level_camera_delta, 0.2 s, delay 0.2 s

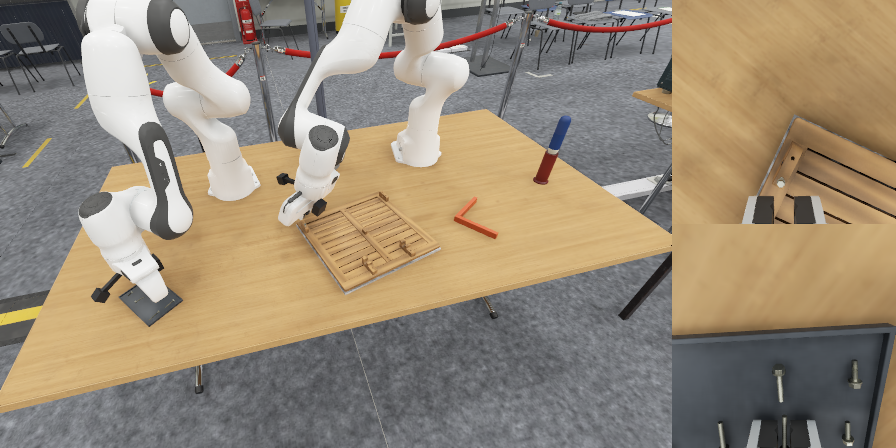R -523 691 566, 0 100 -1, -76 0 65, 7. L -122 619 770, -27 94 20, 59 0 80, 12. Camera 1467, -3 65 76, 100 5 0

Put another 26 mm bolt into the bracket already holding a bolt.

R500500500500500500493 L500500500
